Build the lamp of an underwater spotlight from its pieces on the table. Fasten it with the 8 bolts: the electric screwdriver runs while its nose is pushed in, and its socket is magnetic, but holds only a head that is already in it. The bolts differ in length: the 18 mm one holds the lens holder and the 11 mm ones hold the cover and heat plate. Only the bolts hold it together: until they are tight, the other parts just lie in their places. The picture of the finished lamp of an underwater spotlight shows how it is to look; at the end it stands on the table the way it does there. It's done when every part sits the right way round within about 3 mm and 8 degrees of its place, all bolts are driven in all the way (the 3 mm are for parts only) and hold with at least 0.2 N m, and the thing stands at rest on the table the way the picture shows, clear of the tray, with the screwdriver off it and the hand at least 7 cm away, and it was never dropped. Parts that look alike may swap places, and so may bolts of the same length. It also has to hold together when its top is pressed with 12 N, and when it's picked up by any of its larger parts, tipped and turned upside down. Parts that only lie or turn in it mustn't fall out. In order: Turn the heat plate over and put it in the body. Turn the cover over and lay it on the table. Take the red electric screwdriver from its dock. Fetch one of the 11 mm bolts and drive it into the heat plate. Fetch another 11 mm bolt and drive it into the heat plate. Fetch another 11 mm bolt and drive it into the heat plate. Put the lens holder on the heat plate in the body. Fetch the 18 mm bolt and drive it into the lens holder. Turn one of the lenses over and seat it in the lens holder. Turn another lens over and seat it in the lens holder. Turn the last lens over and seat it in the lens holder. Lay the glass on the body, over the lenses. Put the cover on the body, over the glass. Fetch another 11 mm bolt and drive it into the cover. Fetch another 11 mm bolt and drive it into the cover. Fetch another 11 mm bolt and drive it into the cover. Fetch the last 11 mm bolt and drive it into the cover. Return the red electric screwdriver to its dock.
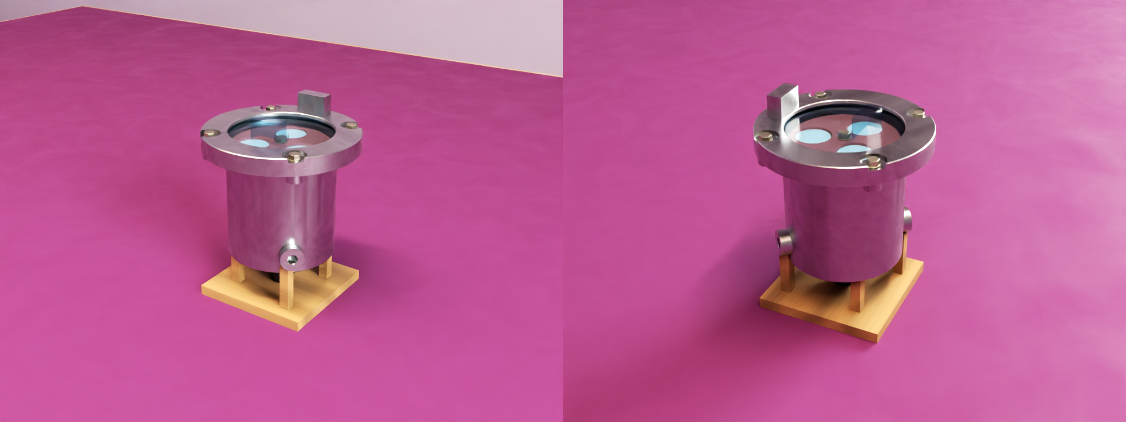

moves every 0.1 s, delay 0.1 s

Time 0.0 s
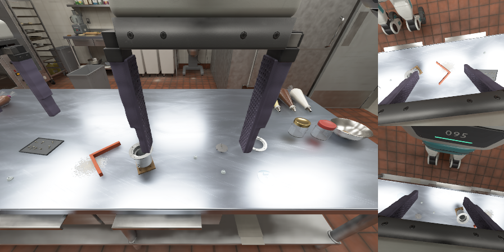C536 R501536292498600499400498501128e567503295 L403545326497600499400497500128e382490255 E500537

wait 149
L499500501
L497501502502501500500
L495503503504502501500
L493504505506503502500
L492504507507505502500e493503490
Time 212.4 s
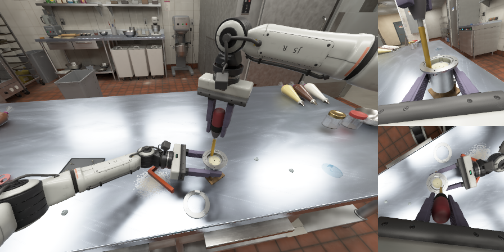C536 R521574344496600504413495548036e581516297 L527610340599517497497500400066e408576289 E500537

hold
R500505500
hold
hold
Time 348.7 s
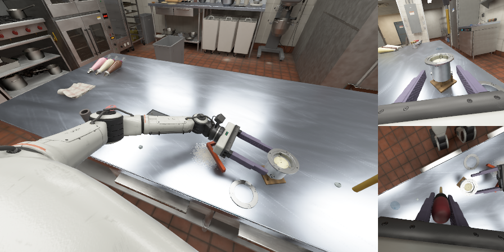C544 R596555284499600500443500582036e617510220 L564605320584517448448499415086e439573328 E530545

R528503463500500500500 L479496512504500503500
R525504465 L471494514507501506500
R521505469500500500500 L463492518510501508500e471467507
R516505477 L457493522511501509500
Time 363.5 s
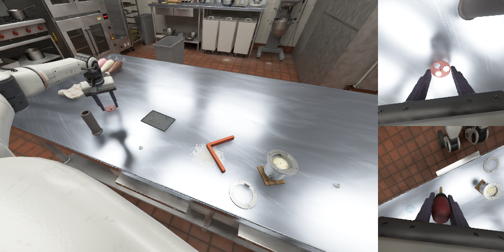C544 R611560262498600501443498582036e622519193 L393619410486597521412497452055e394541320 E530545

L528477485499486496500
L534477481499483495500
L537477479498481495500
L540478478498480494500
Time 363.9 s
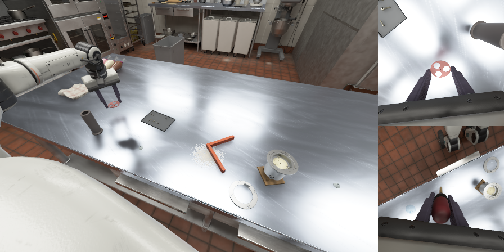C544 R611560262498600501443498582036e622519193 L405608404488598518423502436055e391538318 E530545

L543479478498479494500
L543481477498479495500
L545482477497478495500
L545483476497478495500
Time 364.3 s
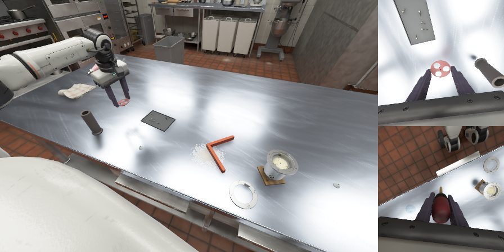C544 R611560262498600501443498582036e622519193 L423599394490599513448506415055e391536318 E530545

L544485476497478495500
L545488476497477495500e512494509
L546491476497477496500
L546493477497477497500
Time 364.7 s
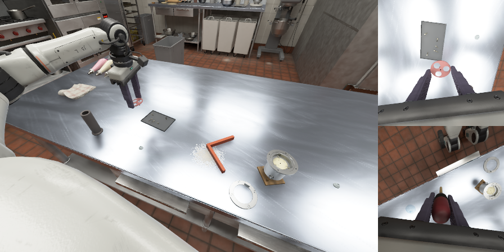C544 R611560262498600501443498582036e622519193 L442593384494600507481506402055e396535322 E530545

L546495477497477497500
R499499500 L547495478497476497500
L547497476497476497500e523497513
Re500503500 L546498474497477497500
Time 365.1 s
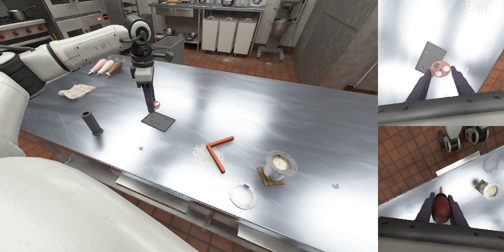C544 R611561262498600501443498582036e622519193 L463590374497600501516502401055e405535328 E530545

L545499473497477498500e524498511
L545500473496476499500
L545500474496476498500
L544502474496477499500
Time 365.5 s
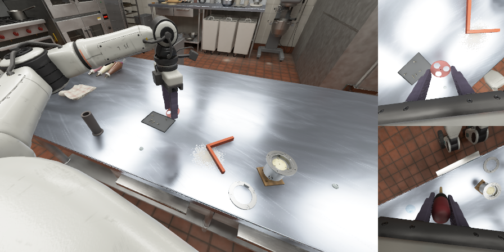C544 R611561262498600501443498582036e622520193 L483590362501600496550496414055e416535333 E530545

R500499500 L545500475496477499500
L546500476496477499500e534497507
Re499504501 L547500477496477500500
L547500476496478500500e537498504
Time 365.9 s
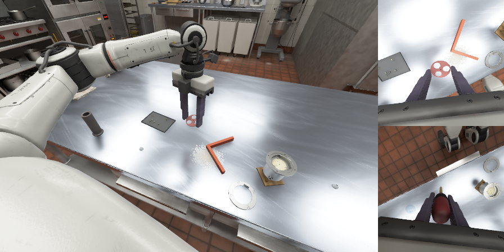C544 R611562262498600501443498582036e622520193 L503591350504599491577491437055e430535337 E530545

Re500502500 L546501476496478501500
L546500476497479501500e538497499
L545502475496479501500
L545499475496480501500
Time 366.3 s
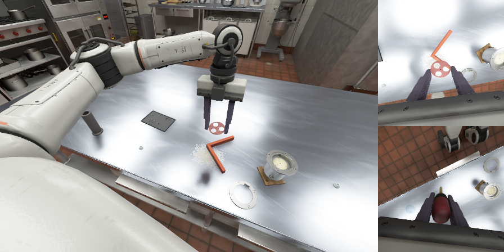C544 R611560262498600501443498582036e622519193 L523590339506599486594490467055e448533337 E530545

L544502475496481501500
L544504475496481501500
L543504476496481501500
L542503477496482502500
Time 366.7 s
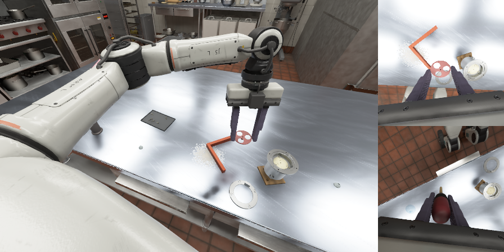C544 R611559262498600501443498582036e622519193 L543590327508598482600491497055e466533334 E530545

L541503479497484502500
L540504480497485502500
L536506482497487501500
L531508485498489501500
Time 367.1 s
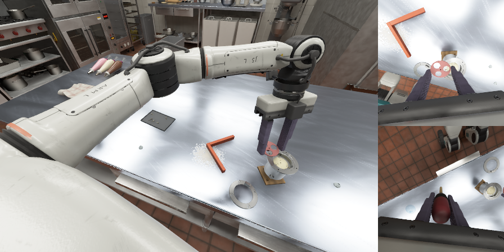C544 R611559262498600501443498582036e622519193 L562592317509597478597496523055e483533326 E530545

L520509491499493500500
L509508496500497500500
L502507499
L500507500
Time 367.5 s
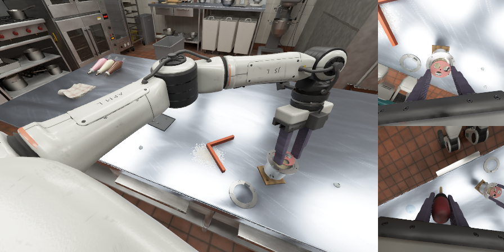C544 R611559262498600501443498582036e622519193 L571595313511597477594498534055e491535320 E530545

L500504500
L500501500
hold
hold
hold
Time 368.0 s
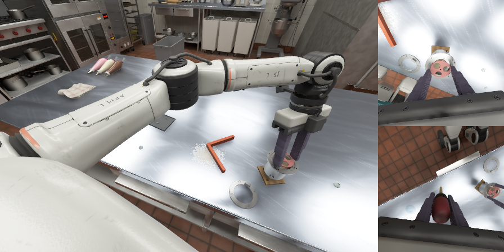C544 R611559262498600501443498582036e622519193 L571597312511597477594498534055e491536320 E530545

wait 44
L500502500
L500503500
hold
hold
L500500500
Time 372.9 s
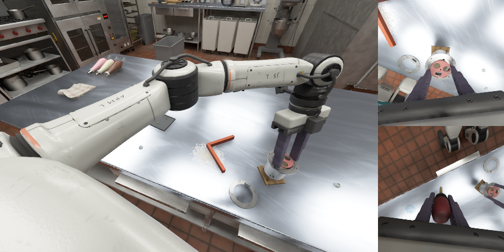C544 R611559262498600501443498582036e622519193 L571598312511597477594498534055e491536320 E530545

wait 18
L501500500
hold
L501500499
hold
hold
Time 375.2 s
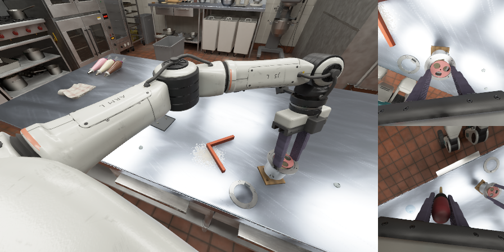C544 R611559262498600501443498582036e622519193 L571598312511597477594498534055e492536320 E530545

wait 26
L499499500
hold
hold
L500499500
L500500500
L500501500
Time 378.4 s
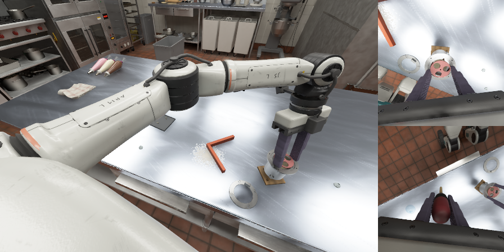C544 R611559262498600501443498582036e622519193 L571598312511597477594498534055e492536320 E530545

L500502500
hold
hold
hold
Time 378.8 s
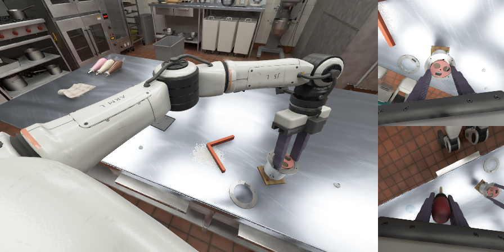C544 R611559262498600501443498582036e622519193 L571598312511597477594498534055e492536320 E530545

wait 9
L500500500500499500514
L500500500500499500505
hold
hold
hold
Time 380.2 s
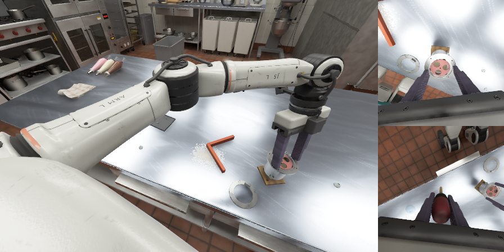C544 R611559262498600501443498582036e622519193 L571598312511597477594498535061e492536320 E530545

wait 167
R499498501 L500499500
R496496505 L500493500
R491493511 L498487501500501500460
R483489519500501500500 L489488506501504499460
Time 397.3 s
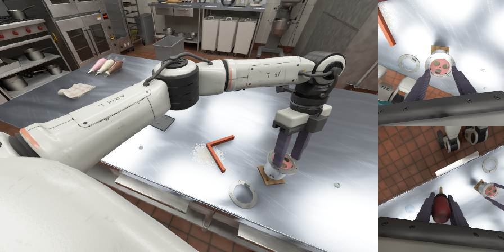C544 R610558264498600501443498582036e622518195 L571596313511597477594498535060e492535320 E530545

R476486526e495483528 L478493512501507499460
R471487531 L467499519502510499500
R469489534501501499500 L461503523502513499460
R468492535e486478534 L458506526502515499480
